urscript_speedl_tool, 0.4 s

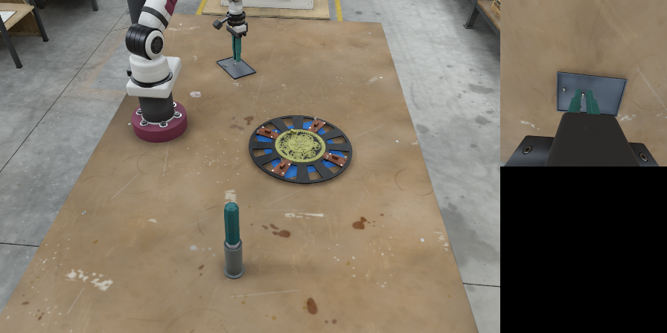R -49 769 1416, 0 100 0, 53 0 -85, 10. Camera 1563, 0 69 72, 100 0 0

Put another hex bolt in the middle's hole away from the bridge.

speedl(in_tool([-0.020, -0.001, 0.032, 0.00, 0.00, 0.00]), a=5)
rq_move(224)
